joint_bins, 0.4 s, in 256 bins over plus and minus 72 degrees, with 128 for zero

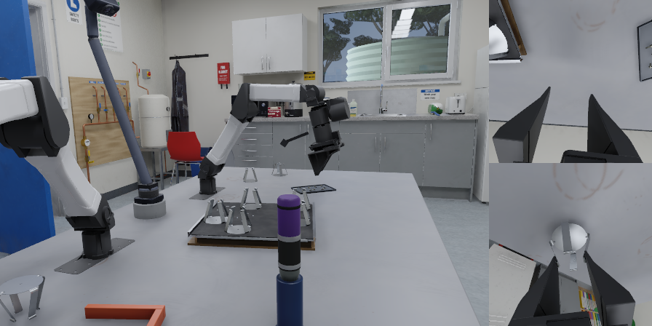R joints -71 40 60 68 82 -35, 206 -734 77, 20 -15 -97, 58 82 -1, 43. L joints 8 36 58 73 94 4, 493 247 117, 24 3 -97, 6 100 4, 60. Camera 672 -941 344, -34 93 -16, 94 34 -3

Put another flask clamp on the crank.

128 129 121 135 128 128 111 108 124 137 121 135 142 203
